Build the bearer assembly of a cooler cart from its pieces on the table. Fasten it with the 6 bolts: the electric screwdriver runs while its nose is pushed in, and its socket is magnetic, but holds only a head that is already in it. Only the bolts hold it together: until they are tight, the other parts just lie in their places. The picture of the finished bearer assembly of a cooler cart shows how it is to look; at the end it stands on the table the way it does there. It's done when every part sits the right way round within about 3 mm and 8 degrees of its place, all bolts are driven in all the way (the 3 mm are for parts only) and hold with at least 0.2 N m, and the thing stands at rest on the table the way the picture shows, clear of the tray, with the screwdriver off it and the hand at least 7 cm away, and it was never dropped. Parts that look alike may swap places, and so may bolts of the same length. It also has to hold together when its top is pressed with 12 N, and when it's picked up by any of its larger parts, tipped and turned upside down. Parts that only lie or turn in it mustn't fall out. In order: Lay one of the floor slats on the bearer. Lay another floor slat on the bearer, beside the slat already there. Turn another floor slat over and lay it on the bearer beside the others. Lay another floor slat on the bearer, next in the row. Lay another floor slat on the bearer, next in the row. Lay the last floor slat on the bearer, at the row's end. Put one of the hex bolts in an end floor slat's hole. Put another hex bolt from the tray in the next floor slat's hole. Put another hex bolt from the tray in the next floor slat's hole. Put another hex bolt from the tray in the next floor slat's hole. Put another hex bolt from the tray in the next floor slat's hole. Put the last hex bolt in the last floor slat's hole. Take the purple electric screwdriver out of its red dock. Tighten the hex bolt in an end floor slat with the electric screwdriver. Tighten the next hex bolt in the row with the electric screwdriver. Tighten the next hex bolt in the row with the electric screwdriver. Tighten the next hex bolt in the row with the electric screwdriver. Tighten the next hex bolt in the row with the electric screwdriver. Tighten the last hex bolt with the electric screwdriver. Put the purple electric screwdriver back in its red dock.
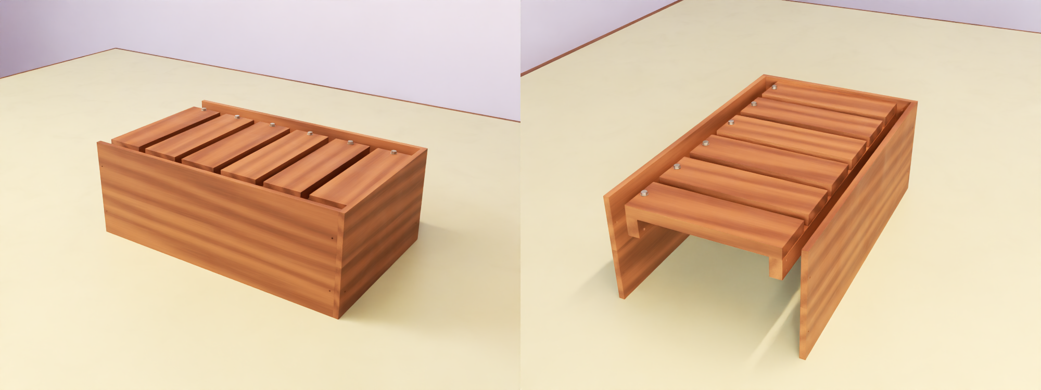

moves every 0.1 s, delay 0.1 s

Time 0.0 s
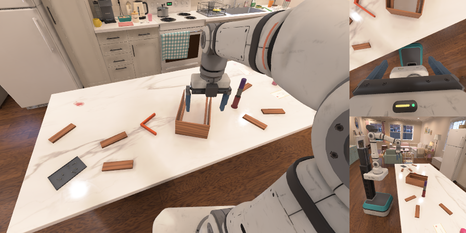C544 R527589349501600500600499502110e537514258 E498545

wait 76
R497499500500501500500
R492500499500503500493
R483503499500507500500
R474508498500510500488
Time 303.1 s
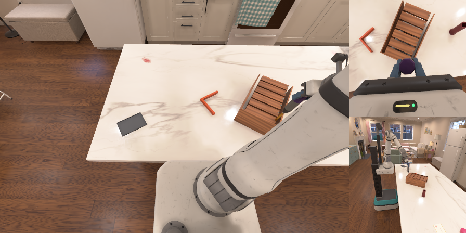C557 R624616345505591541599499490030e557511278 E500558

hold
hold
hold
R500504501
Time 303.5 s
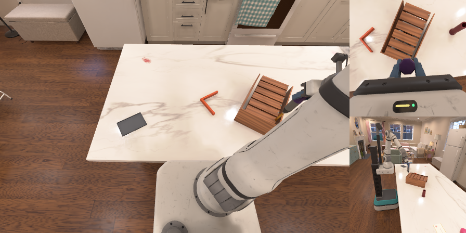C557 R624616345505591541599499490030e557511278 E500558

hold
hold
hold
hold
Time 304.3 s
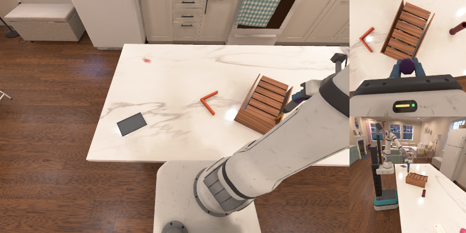C557 R624616345505591541599499490030e557512278 E500558

hold
hold
hold
hold
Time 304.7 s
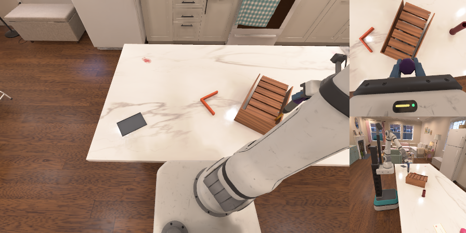C557 R624617345505591541599499490030e557512278 E500558

hold
hold
R500504501
hold
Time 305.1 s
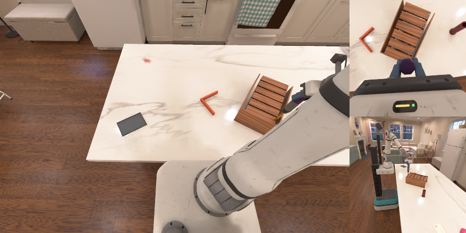C557 R624617345505591541599499490030e557512278 E500558

hold
hold
R500503500
hold
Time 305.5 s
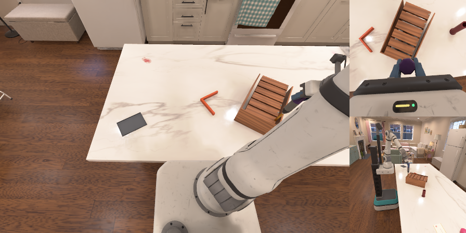C557 R624617345505591541599499490030e558512278 E500558

hold
hold
hold
R500504501
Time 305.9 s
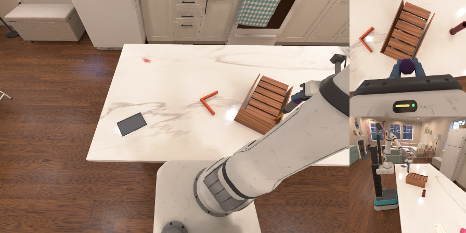C557 R624617345505591541599499490030e558512278 E500558

hold
hold
R500503500
hold
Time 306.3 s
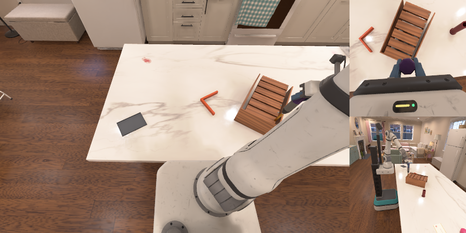C557 R624617345505591541599499490030e558512278 E500558

hold
hold
hold
hold
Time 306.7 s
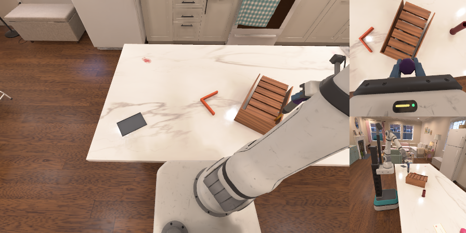C557 R624617345505591541599499490030e558512278 E500558

hold
hold
R500503500
hold
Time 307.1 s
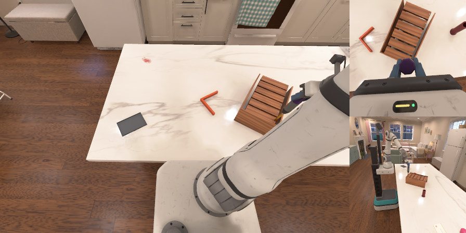C557 R624618345505591541599499490030e558512278 E500558

hold
R500502500499500501500
R501500500
R505500499500500504500
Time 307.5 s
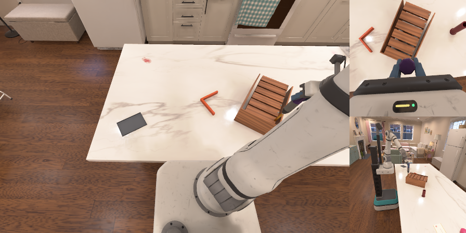C557 R624617345505591541599499490030e558512278 E500558

R511499498500500508500
R518501497500500513500
R523503497501500516500
R525504497501500517500
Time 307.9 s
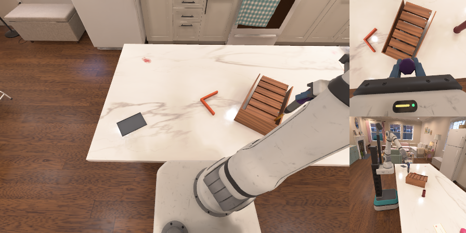C557 R628617344495591542599510490030e564514280 E500558

R525506497501501517500
R522505498501501516500
R518503498502500513500
R510498500501500507500
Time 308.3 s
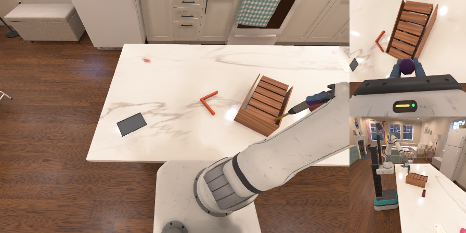C557 R638619343472586543593535490030e582521284 E500558

R503492502500500501500
R495486507499500494500
R490482512499500488500
R487482516499500485500
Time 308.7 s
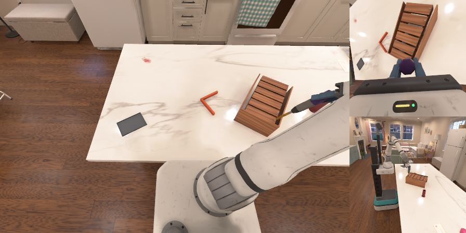C557 R640616345472586543593535490030e580521285 E500558

R486483517499500484500
R487486517499500484500
R487488517498500484500
R489491514499500487500
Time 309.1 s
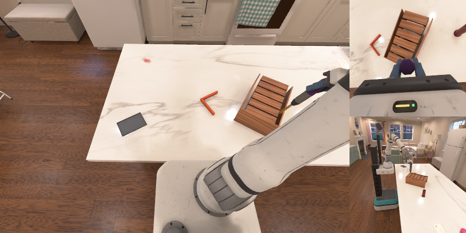C557 R634610352494591541599512490030e567515283 E500558

R492494510499500491500
R496497505500500495500
hold
hold
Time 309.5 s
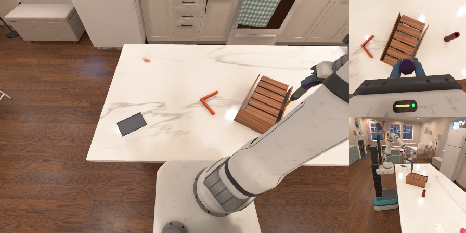C557 R631608356505591540599500490030e562514283 E500558

hold
R500499500
hold
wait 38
R499503499
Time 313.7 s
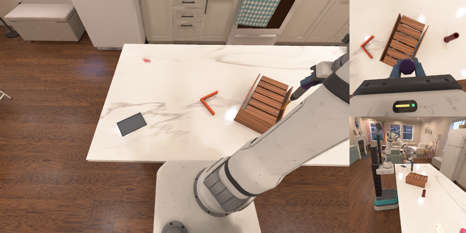C557 R631608356505591540599500490030e562514283 E500558

R499508498
R499511498
R500511498
R500508499
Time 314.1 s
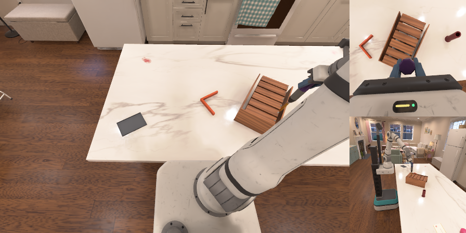C557 R631612356505591540599500490030e563514283 E500558

R500505500
R499503500
R499503500
R500503499
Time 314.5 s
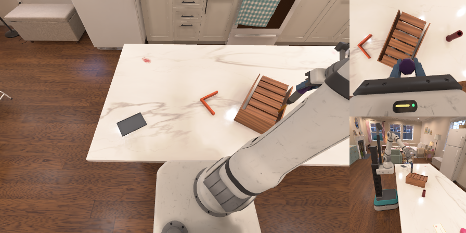C557 R631615356505591540599500490030e564514284 E500558

R500503499
R500501500
R500499500
hold
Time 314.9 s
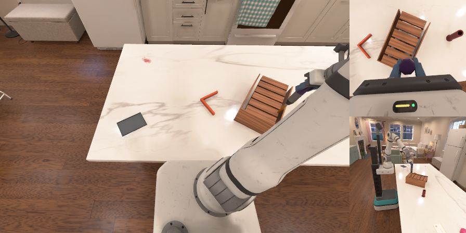C557 R631615356505591540599500490030e565514284 E500558

R500499500
hold
hold
hold
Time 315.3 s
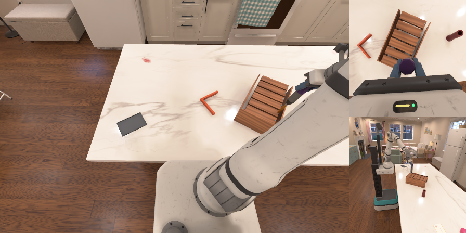C557 R631615356505591540599500490030e565514284 E500558

hold
R500501500
R500503500
R500505500
hold
R500504501
hold
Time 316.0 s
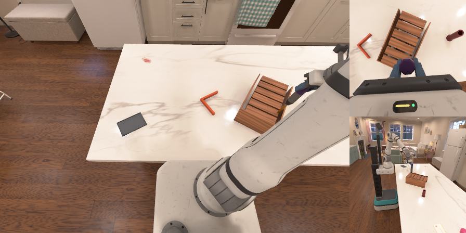C557 R631616356505591541599500490030e565515285 E500558

hold
hold
R500503500
hold
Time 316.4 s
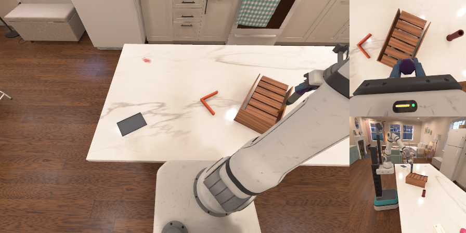C557 R631616356505591540599500490030e565515285 E500558

hold
hold
R500503501
R500504501
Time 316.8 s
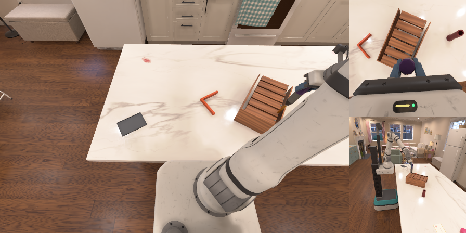C557 R631616356505591541599500489030e565515285 E500558

hold
hold
hold
hold
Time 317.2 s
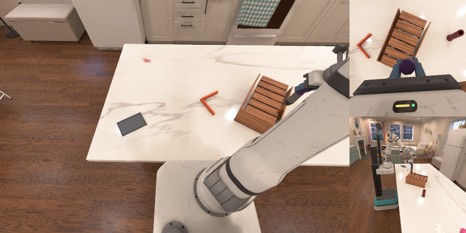C557 R631616356505591540599500490030e565515285 E500558

hold
R500503500
hold
hold
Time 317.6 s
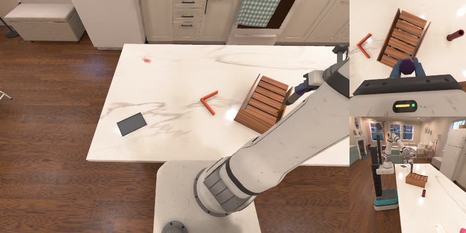C557 R631617356505591540599500490030e565515285 E500558

R500504501
hold
hold
hold
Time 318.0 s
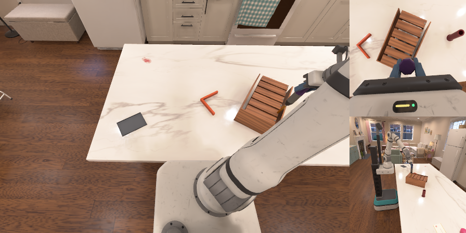C557 R631617356505591540599500489030e565515285 E500558

hold
hold
hold
R500503500
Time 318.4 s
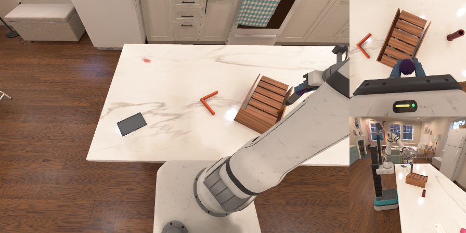C557 R631617356505591540599500489030e565515285 E500558

hold
R500504500
hold
hold
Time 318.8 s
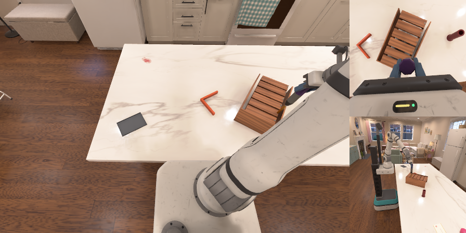C557 R631617356505591541599500490030e565515285 E500558

hold
hold
hold
hold
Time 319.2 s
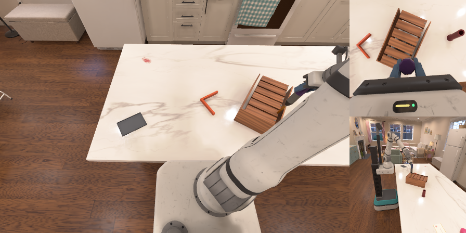C557 R631617356505591541599500490030e566515285 E500558

R500503501
hold
hold
R500503500
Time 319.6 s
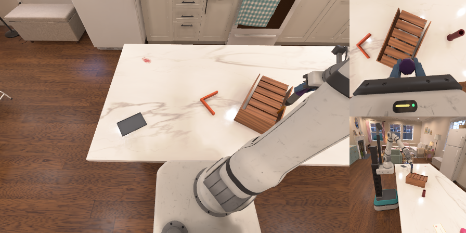C557 R631617356505591540599500489030e566515285 E500558

hold
hold
hold
R501502500
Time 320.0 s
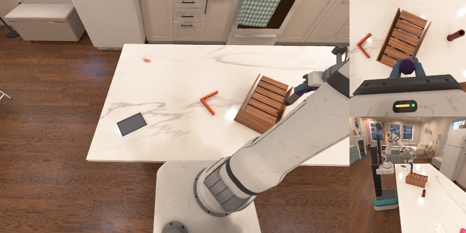C557 R631617356504591541599500490030e566515285 E500558

R503500500500500502500
R510500499500500506500
R518501498501500512500
R524503498501500516500
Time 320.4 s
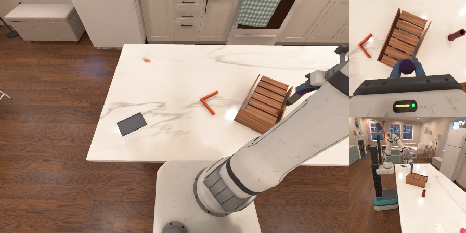C557 R633617355501591541599504490030e568516286 E500558

R526505497501500518500
R526506497502501518500
R525506497502501517500
R518502499502500512500
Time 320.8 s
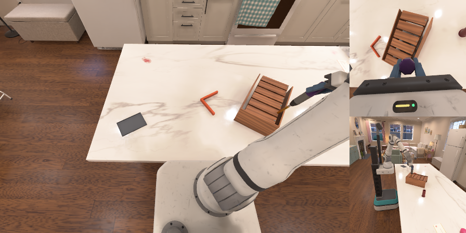C557 R643618354478588542595529490030e585524290 E500558

R509496501501500506500
R499487505500500498500
R493483510499500491500
R487480516498500485500
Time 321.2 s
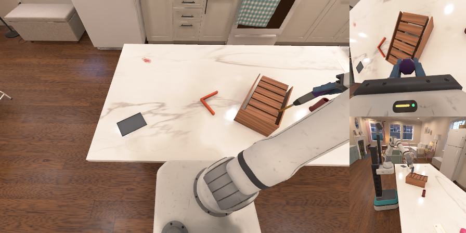C557 R648617355469585543592538491030e591529291 E500558

R484481519498500482500
R484483519498500482500
R485487518498500483500
R488491515499500487500
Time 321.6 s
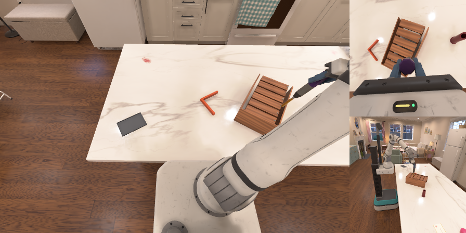C557 R642610362491591541598514490030e577521291 E500558

R491494510500500491500
R496496504500500495500
R499498501
R500499500
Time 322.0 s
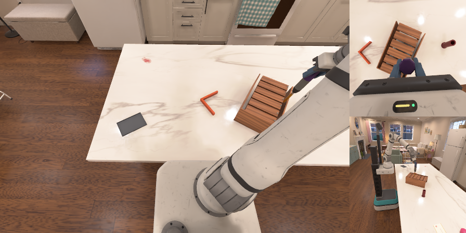C557 R638608367505592539599499489030e569517290 E500558

hold
hold
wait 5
R500502499
R499507498
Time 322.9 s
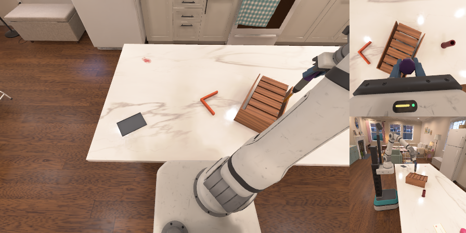C557 R638608367505592539599499489030e570518290 E500558

R499511498
R500511499
R500509499
R500506499
